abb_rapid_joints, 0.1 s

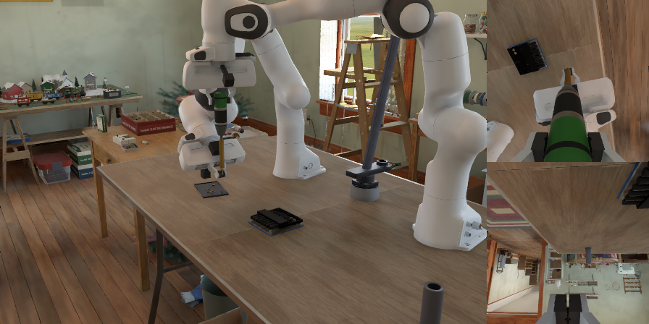R joints -22 26 51 126 67 28 -124, 563 -34 187, 4 79 -62, -100 5 0, 2. L joints 25 13 13 91 -3 76 -66, 564 -19 408, 0 0 -100, 97 -26 0, 35. Camera 1202 1146 635, -50 -82 -30, -85 52 -2
T_ROB_R: MoveAbsJ [-22.5,26.0,51.3,126.2,67.4,28.3,-124.2], vmax, fine, tool0;
T_ROB_R: g_MoveTo 2.0;
T_ROB_L: MoveAbsJ [25.0,12.9,13.5,91.0,-2.8,76.3,-66.2], vmax, fine, tool0;
T_ROB_L: g_MoveTo 34.9;

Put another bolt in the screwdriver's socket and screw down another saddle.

T_ROB_R: MoveAbsJ [-23.0,25.1,52.7,127.0,71.2,26.0,-124.8], vmax, fine, tool0;
T_ROB_R: g_MoveTo 0.1;
T_ROB_L: MoveAbsJ [25.1,13.1,13.5,90.8,-3.1,76.6,-66.0], vmax, fine, tool0;
T_ROB_L: g_MoveTo 0.0;
